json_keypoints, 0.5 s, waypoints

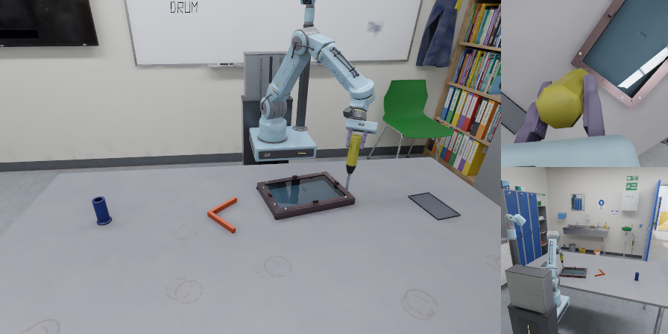R 624 170 976, 49 -31 -81, -54 -84 0, 34. Base. Camera 1552 -289 1414, -87 10 -48, 11 99 0
{"arm": {"points": [565.3, 206.7, 1073.7, 638.7, 192.4, 976.0, 609.6, 146.8, 975.9]}, "base": [0.0, 0.0, 0.000]}

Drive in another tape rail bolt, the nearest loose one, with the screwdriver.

{"arm": {"points": [586.7, 193.3, 1078.5, 649.6, 179.7, 974.9, 625.8, 142.2, 974.8]}, "base": [0.0, -0.5, 0.000]}
